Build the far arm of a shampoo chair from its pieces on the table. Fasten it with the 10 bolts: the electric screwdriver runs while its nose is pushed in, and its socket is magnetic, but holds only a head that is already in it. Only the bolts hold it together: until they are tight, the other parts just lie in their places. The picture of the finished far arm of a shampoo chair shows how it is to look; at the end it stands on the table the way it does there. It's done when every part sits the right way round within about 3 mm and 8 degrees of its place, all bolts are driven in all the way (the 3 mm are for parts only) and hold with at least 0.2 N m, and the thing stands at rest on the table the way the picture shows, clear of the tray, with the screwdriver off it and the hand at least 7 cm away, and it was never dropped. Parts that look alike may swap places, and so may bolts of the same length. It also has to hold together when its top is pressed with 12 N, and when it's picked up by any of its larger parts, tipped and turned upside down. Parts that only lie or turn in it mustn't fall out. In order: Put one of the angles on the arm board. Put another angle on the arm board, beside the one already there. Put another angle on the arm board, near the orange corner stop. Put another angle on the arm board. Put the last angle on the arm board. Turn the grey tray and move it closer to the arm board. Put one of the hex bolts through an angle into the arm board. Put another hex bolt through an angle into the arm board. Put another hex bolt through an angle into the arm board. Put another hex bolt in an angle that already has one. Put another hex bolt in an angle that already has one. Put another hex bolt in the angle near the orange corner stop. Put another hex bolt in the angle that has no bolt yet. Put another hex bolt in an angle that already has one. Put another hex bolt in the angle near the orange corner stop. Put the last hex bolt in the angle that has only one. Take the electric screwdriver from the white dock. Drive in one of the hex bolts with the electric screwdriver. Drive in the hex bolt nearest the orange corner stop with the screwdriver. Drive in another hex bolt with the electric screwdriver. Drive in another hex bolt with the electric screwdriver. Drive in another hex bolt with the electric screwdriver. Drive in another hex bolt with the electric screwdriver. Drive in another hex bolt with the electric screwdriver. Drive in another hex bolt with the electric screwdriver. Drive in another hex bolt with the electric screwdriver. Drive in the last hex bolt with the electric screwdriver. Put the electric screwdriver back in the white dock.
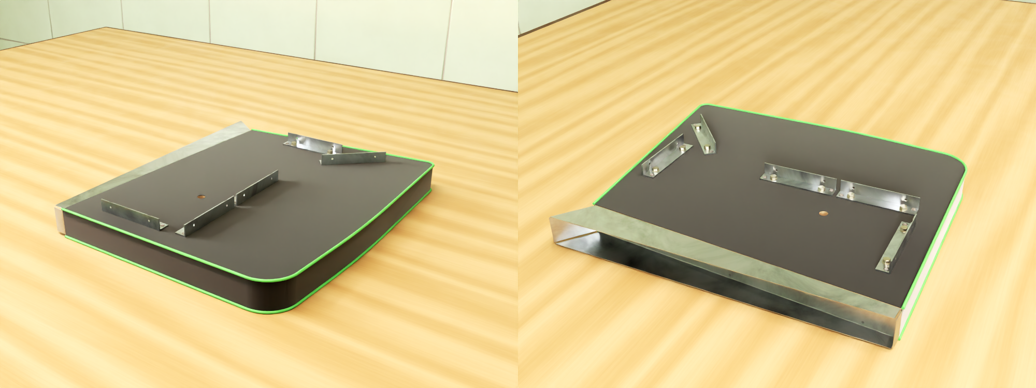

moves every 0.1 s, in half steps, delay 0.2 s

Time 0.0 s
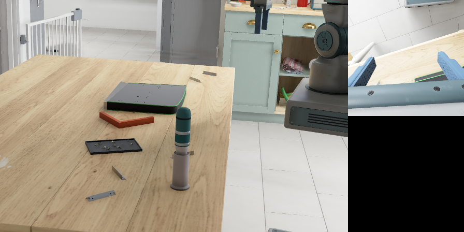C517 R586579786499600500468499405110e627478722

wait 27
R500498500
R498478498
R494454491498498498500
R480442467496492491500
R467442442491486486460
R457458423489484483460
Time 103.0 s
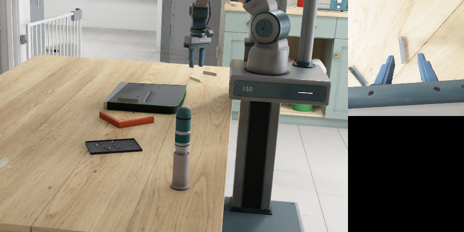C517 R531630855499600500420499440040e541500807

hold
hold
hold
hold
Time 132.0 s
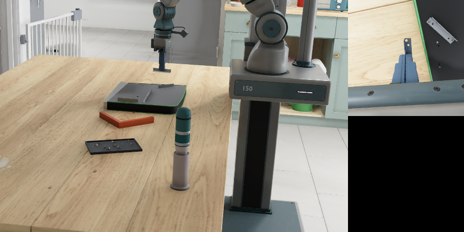C517 R494627812499600500482499402000e532498778

R487524477
R497512495
hold
hold
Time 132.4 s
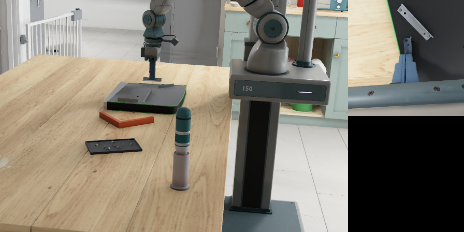C517 R486633801499600500491500400000e526503773

hold
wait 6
R500500498
R501502494
R500504490
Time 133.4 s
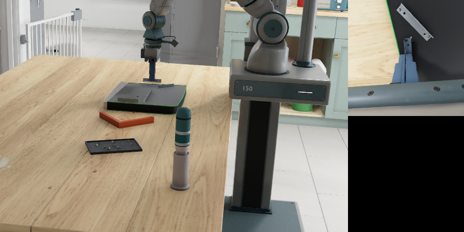C517 R486634801499600500491500400000e525503773

R500508490
R500512492
R499512496
R500508500
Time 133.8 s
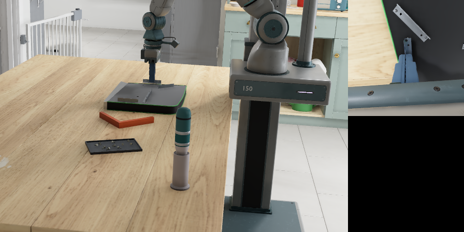C517 R486635799499600500491500400000e525503773

R502506502
R502506500
R500506500
R500508500
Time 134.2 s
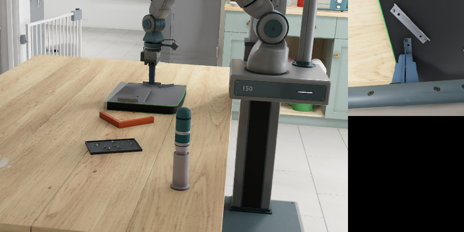C517 R486637799499600500491500400000e524504773

hold
hold
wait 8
R500504500500500500514
R500502500500500500510
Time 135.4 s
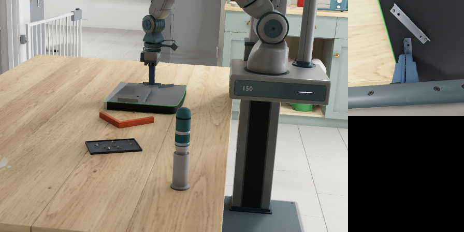C517 R486637799499600500491499400000e524505773

R500500500
R500496500
R500490500
R500484500
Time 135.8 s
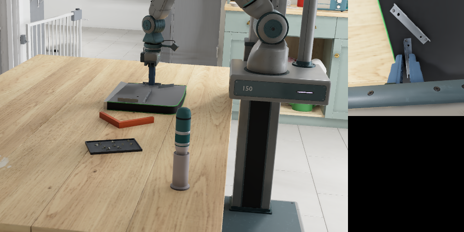C517 R486637799499600499491499400010e523505773

R502476500
R500468500
R500472500
R500486500
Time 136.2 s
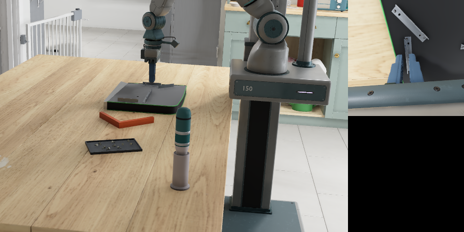C517 R486634799499600500491499400010e525503772

R500496500
hold
hold
hold
hold
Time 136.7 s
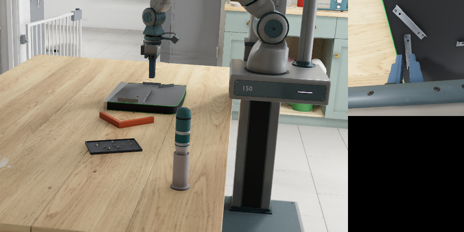C517 R486630799499600500491499400010e528501771

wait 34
R500498498
R499488485500496500500
R499474467500494500500
R497470438500490500500
R496472413500488500540
R492478400500488500540
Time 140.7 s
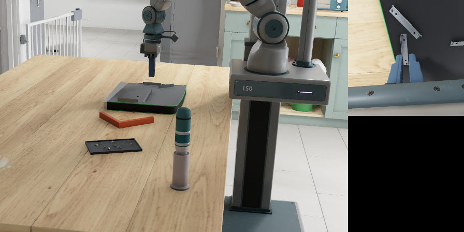C517 R486628796499600500493499400010e530499769

R491484396500490500540
R491490396500490500540
R489492398500490500540
R489492396500490500522
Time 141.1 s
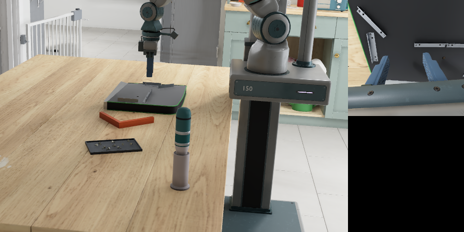C517 R485623776499600500502500400059e535496758

R494494394500490500500
R496494395498490500500
R493494398498488500500
R493498398500488500500
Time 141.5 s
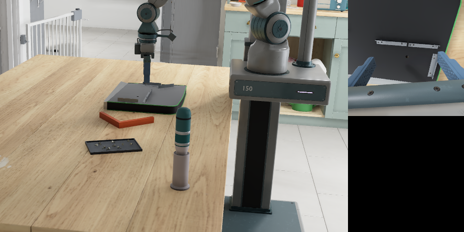C517 R483621756499600500508500400110e538496747

R494502394500490500500
R490504392500490500500
R488504393500490500500
R487508395498490500500
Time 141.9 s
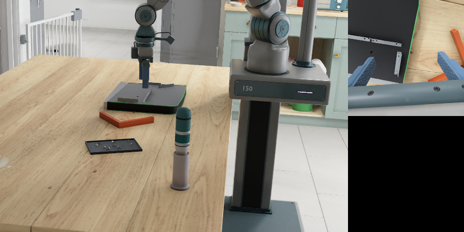C517 R482621734499600500516500401110e540498737

R491512396498488500500
R490522400500486500500
R493530407500486502500
R495528436
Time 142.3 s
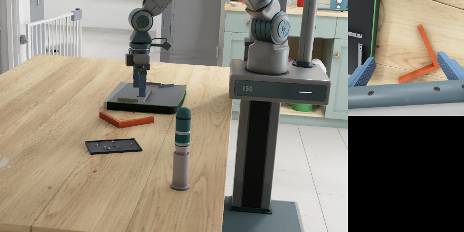C517 R479622708500600499525500403110e539505727

R500520471498496500500
hold
hold
R500500500
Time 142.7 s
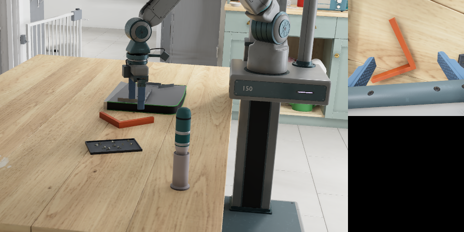C517 R478628694500600499532500405110e537511719

hold
hold
B504500500
B515500500
B530500500
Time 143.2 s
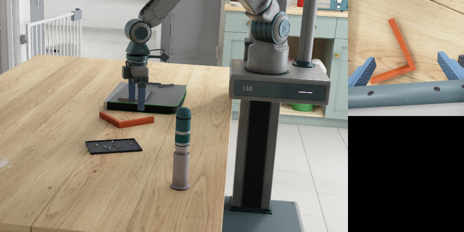C517 R478628694500600499532499405110e537512719

B543500500
B553500501
B559500501
B560500501
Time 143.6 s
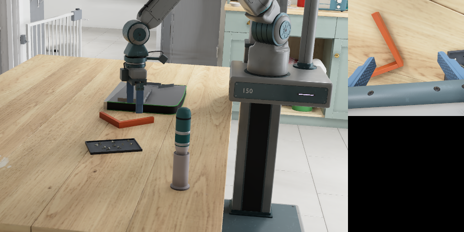C517 R477628686500600499532499405110e536512708

B558500500
B551500500
B541500500
B528500500
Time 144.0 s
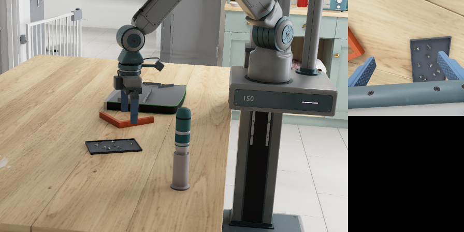C517 R475629657500600499532499405110e534512683

R499498504 B513500500
hold
hold
hold
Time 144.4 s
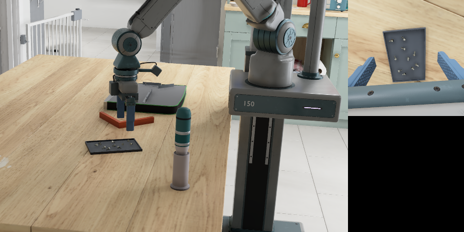C517 R473629644500600499532500405110e532512670

hold
hold
hold
hold
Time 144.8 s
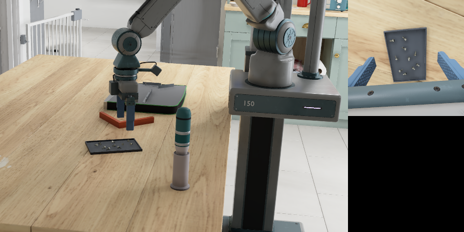C517 R473628645500600499532499405110e532512670

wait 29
R500502500
R489518496
R473540490
R464554486500498500500
R464554486
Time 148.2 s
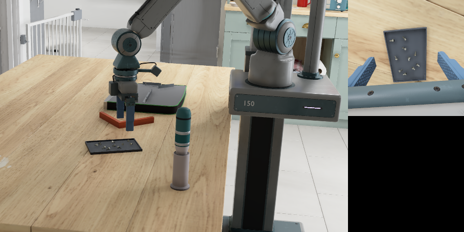C517 R473630645500600499532499405110e531513670

R475548491
R491542496
R500530500
R502518500500500500470
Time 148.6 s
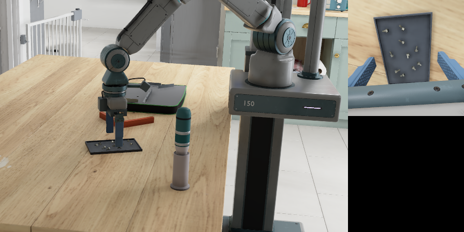C517 R466641642500600499533499406110e524524667

R500508500
hold
hold
hold
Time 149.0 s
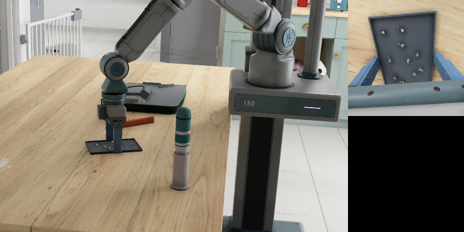C517 R466645642500600499533499406095e523526666

hold
hold
hold
hold
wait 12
